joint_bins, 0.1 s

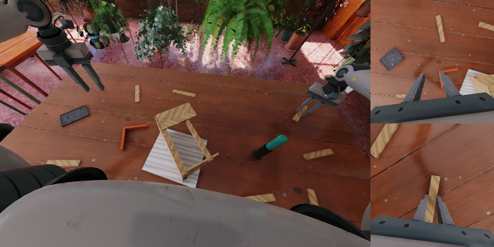R joints 78 56 -90 58 -91 78 40, 663 -600 33, 0 -1 -100, 62 79 0, 26. L joints 112 77 -101 118 99 -98 57, 467 456 249, 0 0 -100, 27 -96 0, 50. Torso joints 663. Base. Camera 123 10 613, 52 8 -85, 15 -99 0

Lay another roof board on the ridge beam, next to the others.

137 130 122 139 130 131 128 0 125 122 123 121 125 136 127 100 128 128 128 128
